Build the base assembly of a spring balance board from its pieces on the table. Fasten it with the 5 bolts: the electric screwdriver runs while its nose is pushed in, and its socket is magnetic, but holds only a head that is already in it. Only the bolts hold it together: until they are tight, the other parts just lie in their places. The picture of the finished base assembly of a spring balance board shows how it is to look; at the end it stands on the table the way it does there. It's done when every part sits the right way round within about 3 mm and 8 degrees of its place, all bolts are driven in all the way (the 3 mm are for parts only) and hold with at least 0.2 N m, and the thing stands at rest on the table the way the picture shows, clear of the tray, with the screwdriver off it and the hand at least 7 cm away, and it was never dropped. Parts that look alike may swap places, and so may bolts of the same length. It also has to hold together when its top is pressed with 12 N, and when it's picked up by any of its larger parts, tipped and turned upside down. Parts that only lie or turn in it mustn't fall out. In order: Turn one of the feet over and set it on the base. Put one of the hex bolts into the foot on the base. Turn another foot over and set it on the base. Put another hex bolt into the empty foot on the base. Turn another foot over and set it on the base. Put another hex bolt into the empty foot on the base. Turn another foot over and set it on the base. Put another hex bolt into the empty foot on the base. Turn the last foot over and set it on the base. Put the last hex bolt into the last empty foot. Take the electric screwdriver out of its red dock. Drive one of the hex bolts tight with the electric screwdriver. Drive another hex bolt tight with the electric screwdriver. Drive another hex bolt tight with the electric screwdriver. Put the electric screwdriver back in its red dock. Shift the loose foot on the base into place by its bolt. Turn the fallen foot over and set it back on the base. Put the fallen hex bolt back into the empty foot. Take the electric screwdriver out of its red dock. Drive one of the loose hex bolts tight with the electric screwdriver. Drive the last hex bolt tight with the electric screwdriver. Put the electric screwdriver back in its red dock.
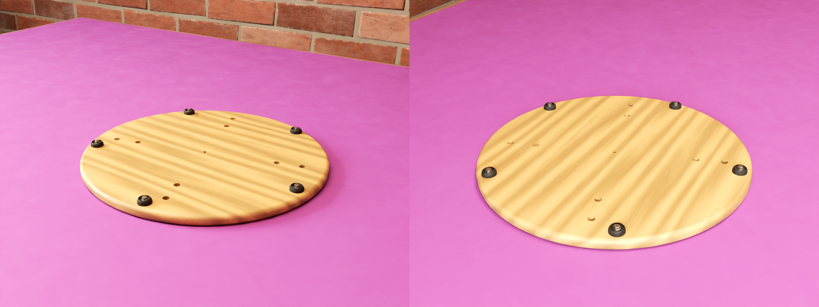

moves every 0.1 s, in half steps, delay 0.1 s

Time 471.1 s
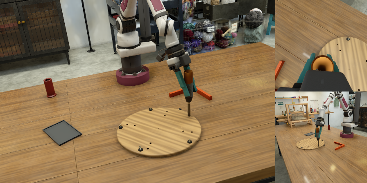C527 R536629497529592474427503431032

hold
hold
hold
hold
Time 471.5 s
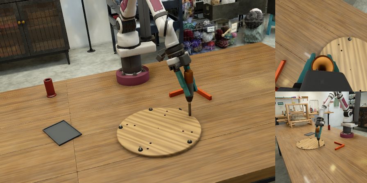C527 R537629497530592474428505431032

hold
hold
hold
hold
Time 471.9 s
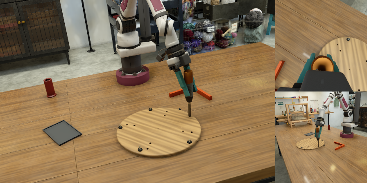C527 R536629497529592473427503431032

hold
hold
hold
hold
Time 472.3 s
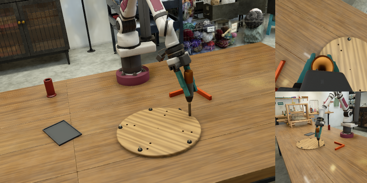C527 R537629497530591473427504431032

hold
hold
hold
hold
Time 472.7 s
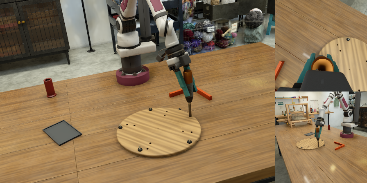C527 R536630497529592473427502431032

hold
R504508501
R502506501
hold
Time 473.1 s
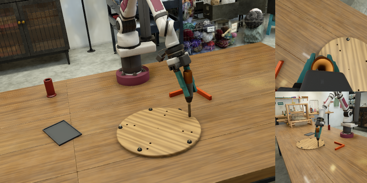C527 R536630496529592473428502431032

hold
hold
R503506499
hold
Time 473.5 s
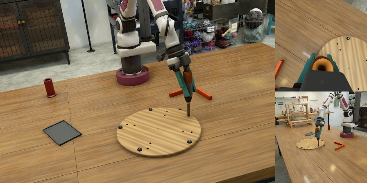C527 R536630497528592473427502431032

hold
hold
hold
hold
